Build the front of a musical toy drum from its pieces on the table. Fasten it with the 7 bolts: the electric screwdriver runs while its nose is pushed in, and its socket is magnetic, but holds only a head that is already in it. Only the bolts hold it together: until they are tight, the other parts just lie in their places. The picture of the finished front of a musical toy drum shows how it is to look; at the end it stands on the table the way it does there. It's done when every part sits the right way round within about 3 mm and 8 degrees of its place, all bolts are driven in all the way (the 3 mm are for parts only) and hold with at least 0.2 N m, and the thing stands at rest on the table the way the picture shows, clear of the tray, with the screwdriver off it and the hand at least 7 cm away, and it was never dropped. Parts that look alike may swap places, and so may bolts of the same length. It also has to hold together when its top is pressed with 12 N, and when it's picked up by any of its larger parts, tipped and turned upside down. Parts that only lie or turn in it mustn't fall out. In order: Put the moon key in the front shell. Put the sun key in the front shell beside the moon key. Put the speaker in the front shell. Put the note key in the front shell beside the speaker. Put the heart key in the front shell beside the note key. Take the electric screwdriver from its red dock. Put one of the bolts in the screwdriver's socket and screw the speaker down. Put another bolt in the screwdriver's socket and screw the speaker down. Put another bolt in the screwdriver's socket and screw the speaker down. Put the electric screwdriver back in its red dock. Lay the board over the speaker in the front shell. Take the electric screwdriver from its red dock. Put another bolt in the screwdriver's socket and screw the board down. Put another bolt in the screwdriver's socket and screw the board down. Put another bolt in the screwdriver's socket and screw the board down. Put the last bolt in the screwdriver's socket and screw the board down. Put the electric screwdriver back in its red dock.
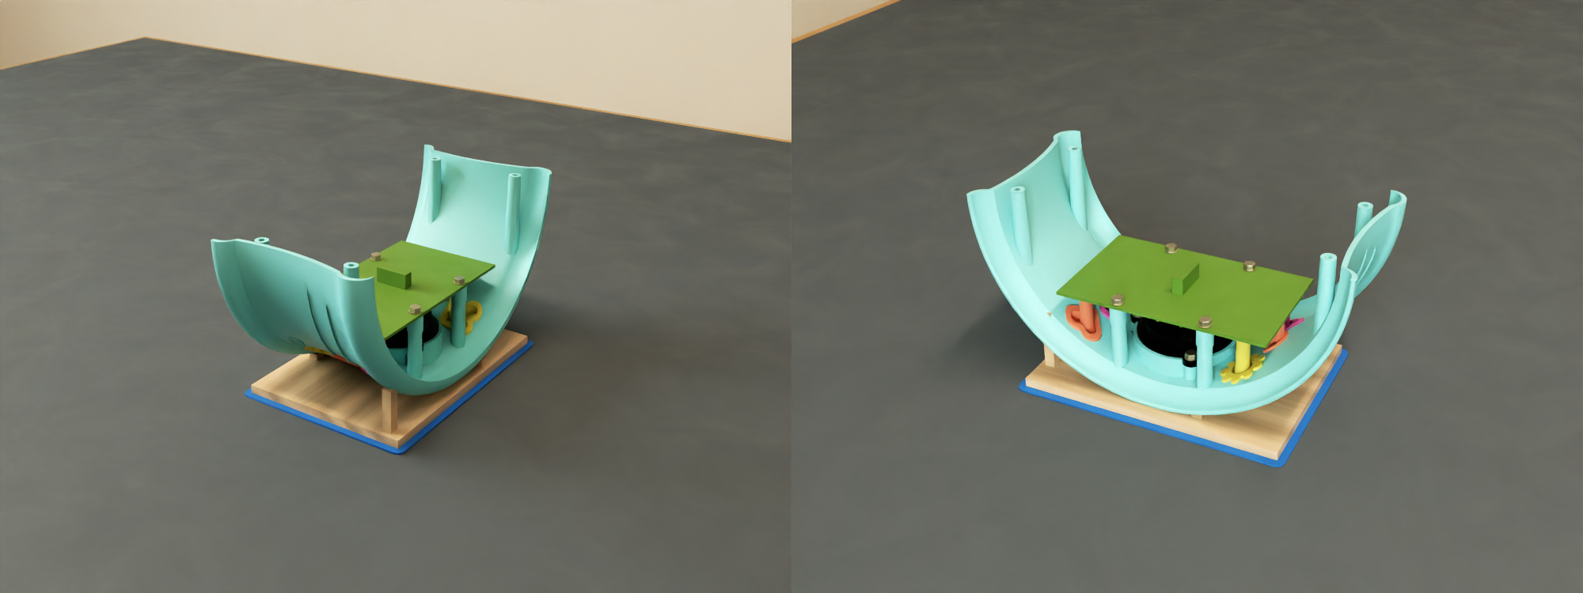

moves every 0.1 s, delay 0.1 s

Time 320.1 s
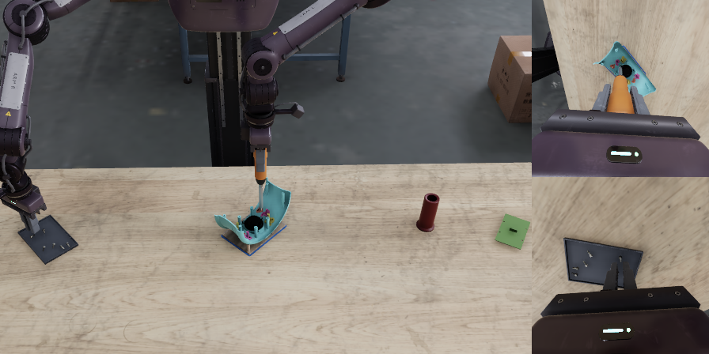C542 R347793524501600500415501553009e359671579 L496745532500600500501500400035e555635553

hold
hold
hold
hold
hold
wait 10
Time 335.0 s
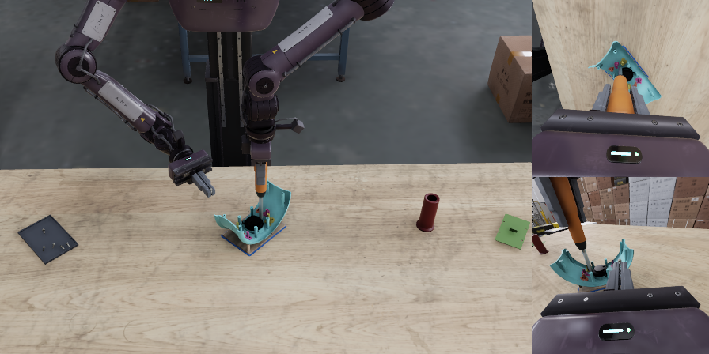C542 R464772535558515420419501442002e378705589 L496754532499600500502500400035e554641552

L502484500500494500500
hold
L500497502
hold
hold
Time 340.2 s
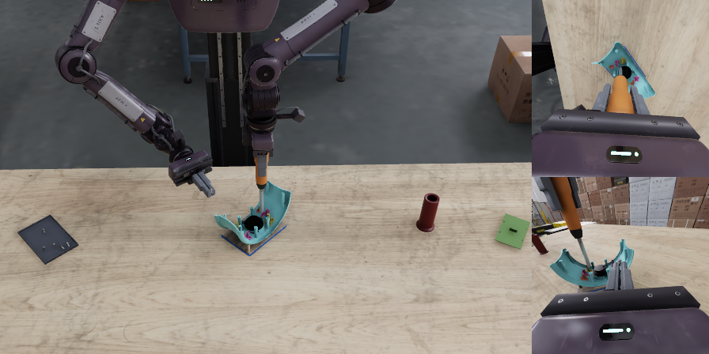C542 R465772535558515420419501442002e378705589 L496746532499600501505501400035e556635553

L474468503
L464472505
L458474505e467489494
L458476505500501500500
L459475505
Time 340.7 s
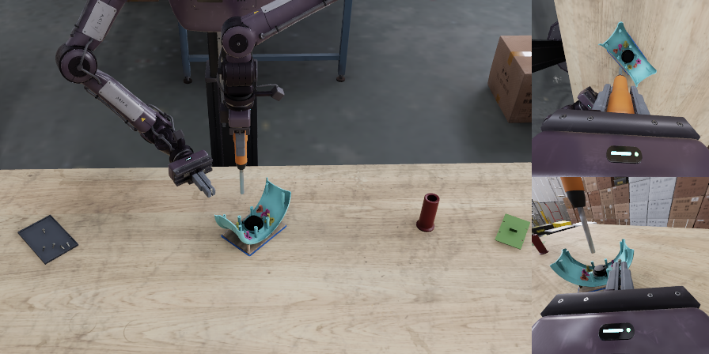C542 R465772535558515420419501442002e378705589 L479731534500600501501501400035e542628551

R501499501 L462477505
L470487504
L479498502
L490505501
L498506501
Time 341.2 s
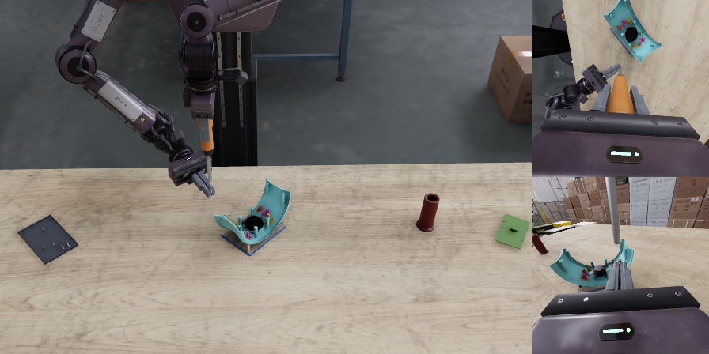C542 R464772535558515420419501442002e378705589 L462725535500600501500501400035e530628550

L502503501
hold
hold
hold
hold
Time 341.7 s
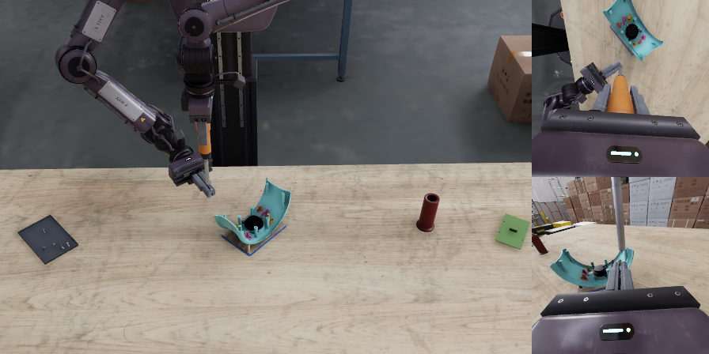C542 R465772535558515420419501442002e378705589 L462726535499600501500501400035e530629550

hold
hold
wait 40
L501499501
L502501501e499498501
L504503502
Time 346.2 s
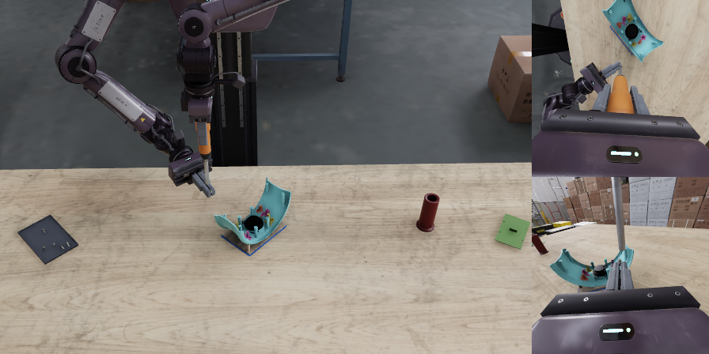C542 R465772535558515420419501442002e378705589 L462727535499600501500501400035e530628550

L505505502
L505507501
L503507502
L502504502
L502502502
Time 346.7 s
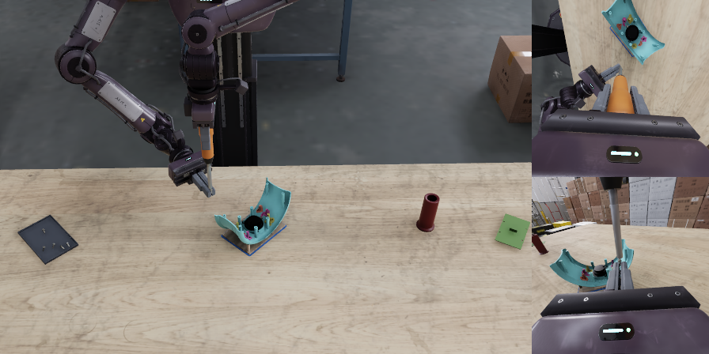C542 R465772535558515420419501442002e378705589 L464731535499600501500501400035e530630550

L502501501
L502501500
hold
R501499501 L502499502
Re502498496 L503499503
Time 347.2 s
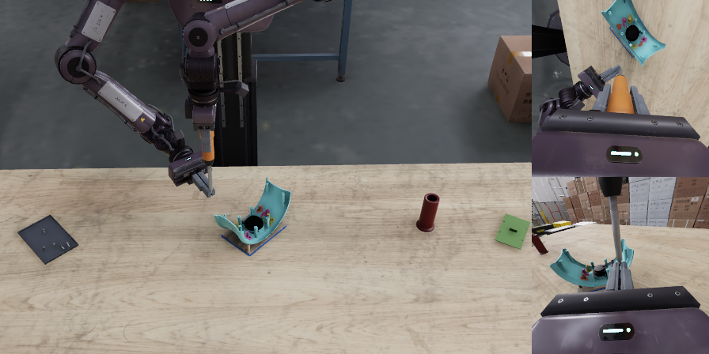C542 R464772535558515420419501442002e378705589 L464732535499600501500501400035e530631550

L501499503
L500499503500501500500
L499500501500506499500
L498500500500513500500
L500500499500522500500
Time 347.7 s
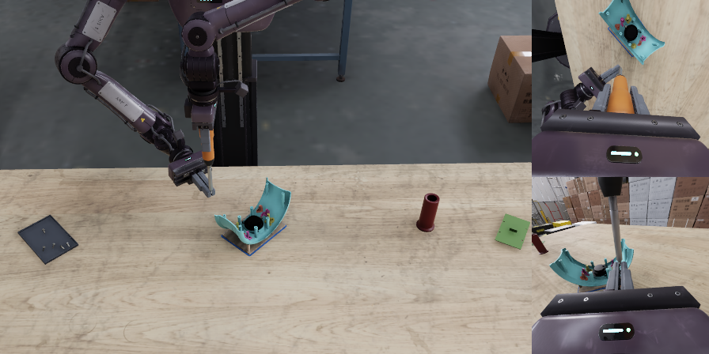C542 R464772535557515420419501442002e378705589 L464732535500600500490500400035e529630550

L502499499500530501500
L503499500500534501500e497490503
L502499502500535501500
L501499503499536500500
L500499504499536500500
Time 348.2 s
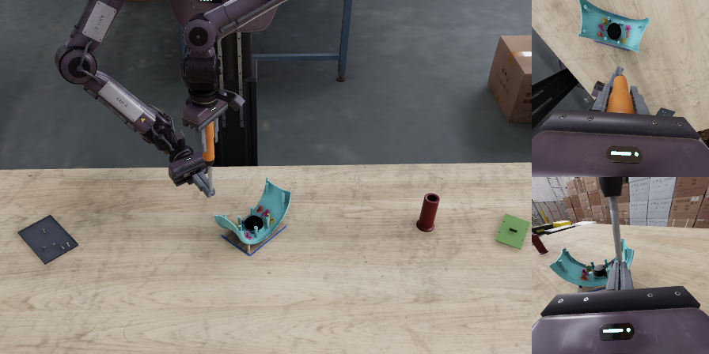C542 R465772535558515420419501442002e378705589 L464732535500600501433501426035e528625551

L500499502500534501500e492490504
L500499501501528501500
L501499501501509500500
L501500501500488500500
L502500501500474501500
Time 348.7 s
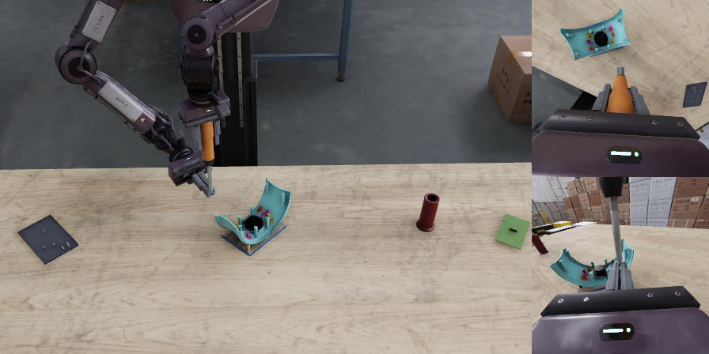C542 R464772535558515420419501442002e378705589 L464732535500600501415501447035e526622552

L502499501500466501500
L502499502500464500500e505511496
L501500502500464500500
L500500502500463500500
L500500501500465500500e502510497
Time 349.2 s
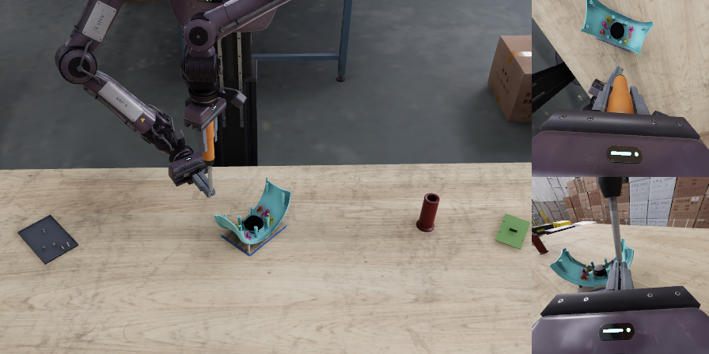C542 R465772535558515420419501442002e378705589 L464732535499600500459500409035e529627551

L501500501500472500500
L501500501500481500500
hold
L501500501500501500500
hold
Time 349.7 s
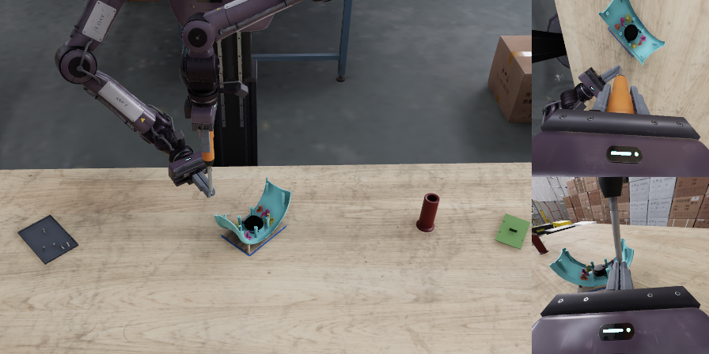C542 R465772535558515420419501442001e378705589 L464732535500600501495501400035e530630550

hold
hold
hold
hold
hold
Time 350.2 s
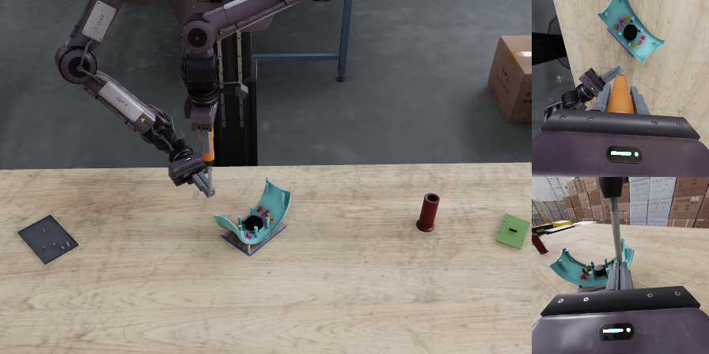C542 R465772535558515420419501442001e378705589 L464732535500600501493501400035e530630550

hold
hold
hold
L501500501
hold
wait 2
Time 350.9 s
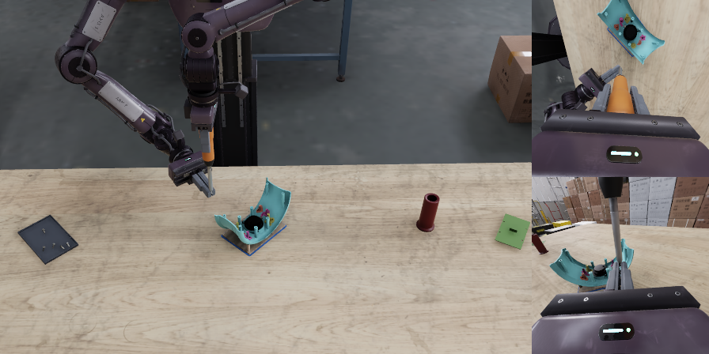C542 R464772535558515420419501442002e378705589 L464732535500600501493501400035e530630550

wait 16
L501500502499497500500
L501499502499494500500
L501499502500499501500
L500499501500508501500
L500499501500519500500
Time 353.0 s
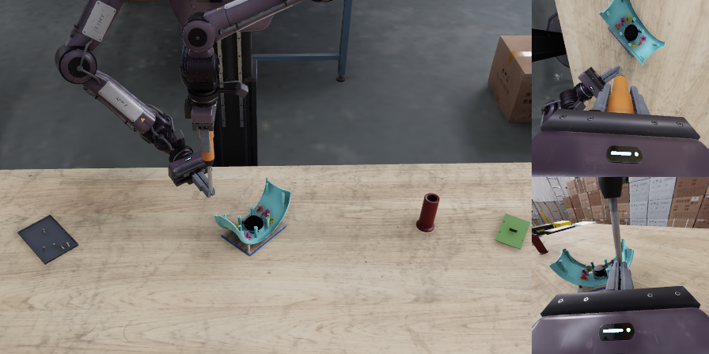C542 R464772535557515420419501442002e378705589 L464732535500600500492500400035e530630550

L500499501500527500500e495492503
L501500501500532501500
L502499502500535501500
L502499502500536501500e495489503
L501499502500537501500
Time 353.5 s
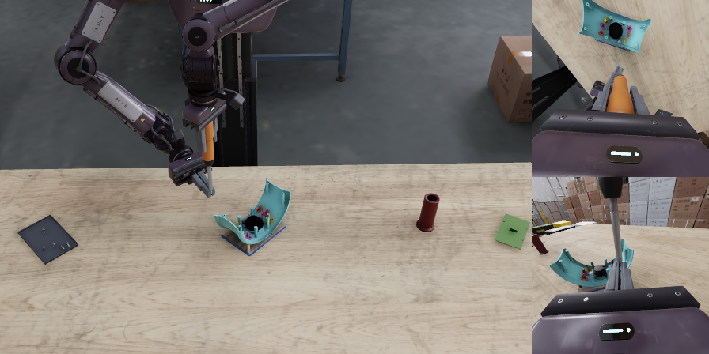C542 R465772535558515420419501442002e378705588 L464732535500600501437500423035e528625551

L500499501500535500500
L500499501500532500500
L501499500500515500500
L501498500500494500500
L501498501500477501500e503506498
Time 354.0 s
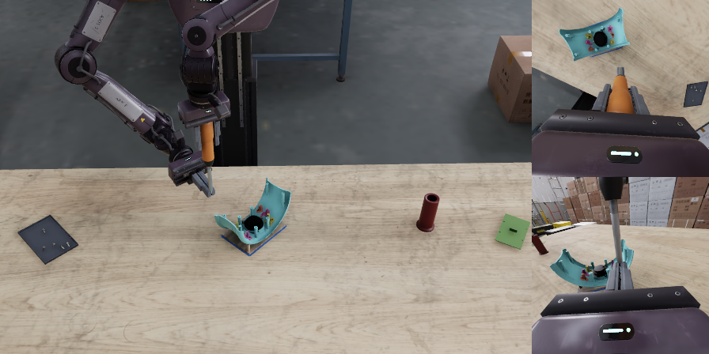C542 R464772535558515420419501442001e378705588 L464732535500600501413501450035e526623552

L502499501500468501500
L501499502500464500500
L501498501500463500500
L501498501500463500500e505510497
L501498501500464501500
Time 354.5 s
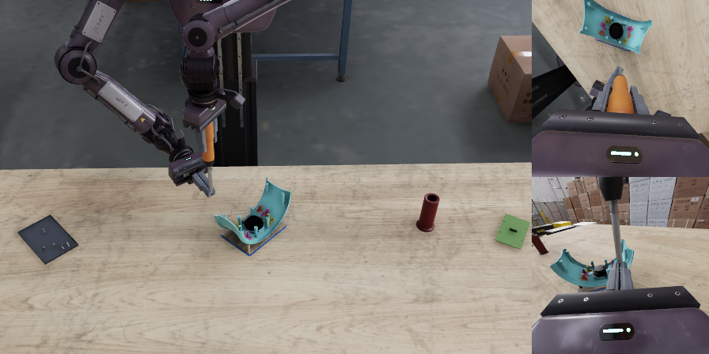C542 R465772535558515420419501442001e378705588 L464732535500600501462501407035e529628550

L501498501500470500500
L501499501500478500500
hold
L501499502499499500500
L501499502499502500500
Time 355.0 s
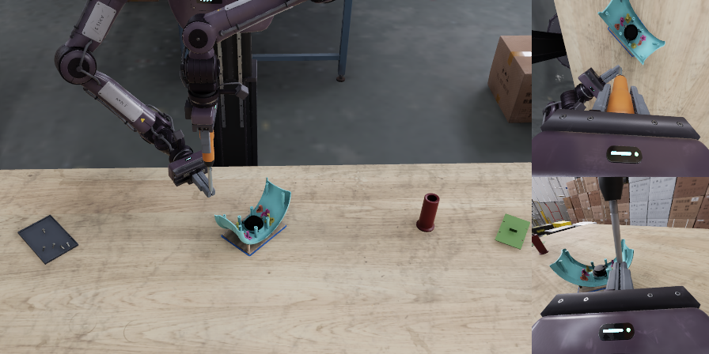C542 R464772535558515420419501442001e378705588 L464732535500600500494500400035e530631550

hold
hold
hold
hold
hold
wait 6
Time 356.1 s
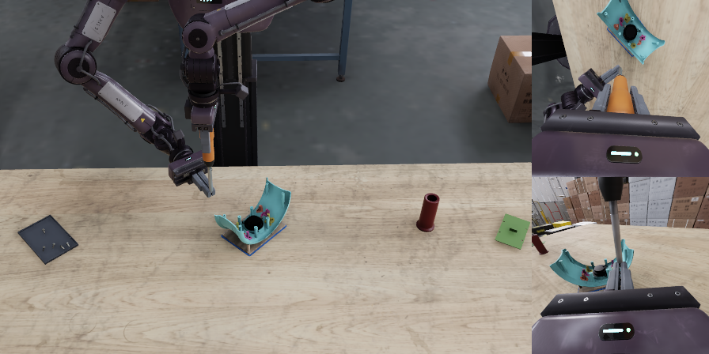C542 R465772535558515420419501442002e378705588 L464733535500600500493500400035e530631550

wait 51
R501500501500500500514
R501500501500500500510
hold
hold
hold
hold
L501496501
L500490501
